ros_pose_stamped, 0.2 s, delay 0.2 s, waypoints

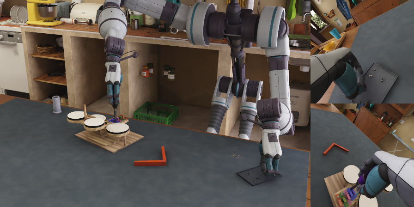R 686 -381 949, -2 -2 -100, 94 34 -2, 25, tips 21 35 153, 33 79 154, 9 81 154. L 753 330 789, 4 -2 -100, -88 -47 -3, 0, tips 24 -45 133, 27 -72 135, 8 -54 93. Base. Camera 2017 472 1547, -84 -41 -37, -44 90 0
right_pose: {position: {x: 0.6864, y: -0.3807, z: 0.9486}, orientation: {x: -0.574, y: -0.819, z: 0.011, w: 0.002}}
right_gripper: {position: 0.0248}
right_thumb: {thumb_x: 0.0213, thumb_y: 0.0347, thumb_z: 0.1531}
right_index: {index_x: 0.0332, index_y: 0.0786, index_z: 0.1540}
right_middle: {middle_x: 0.0093, middle_y: 0.0813, middle_z: 0.1536}
left_pose: {position: {x: 0.7529, y: 0.3299, z: 0.7885}, orientation: {x: -0.858, y: 0.513, z: -0.022, w: 0.003}}
left_gripper: {position: 0.0000}
left_thumb: {thumb_x: 0.0241, thumb_y: -0.0449, thumb_z: 0.1335}
left_index: {index_x: 0.0270, index_y: -0.0716, index_z: 0.1352}
left_middle: {middle_x: 0.0084, middle_y: -0.0543, middle_z: 0.0926}
base: {forward: 0.0000, left: 0.0000, turn_left: 0.000}

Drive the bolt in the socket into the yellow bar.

right_pose: {position: {x: 0.6864, y: -0.3802, z: 0.9541}, orientation: {x: -0.579, y: -0.815, z: 0.008, w: 0.001}}
right_gripper: {position: 0.0102}
right_thumb: {thumb_x: 0.0242, thumb_y: 0.0597, thumb_z: 0.1450}
right_index: {index_x: 0.0318, index_y: 0.0669, index_z: 0.1501}
right_middle: {middle_x: 0.0081, middle_y: 0.0683, middle_z: 0.1487}
left_pose: {position: {x: 0.7526, y: 0.3294, z: 0.7893}, orientation: {x: -0.858, y: 0.513, z: -0.022, w: 0.003}}
left_thumb: {thumb_x: 0.0242, thumb_y: -0.0453, thumb_z: 0.1331}
left_index: {index_x: 0.0270, index_y: -0.0710, index_z: 0.1355}
left_middle: {middle_x: 0.0089, middle_y: -0.0549, middle_z: 0.0929}
base: {forward: 0.0005, left: -0.0005, turn_left: 0.000}
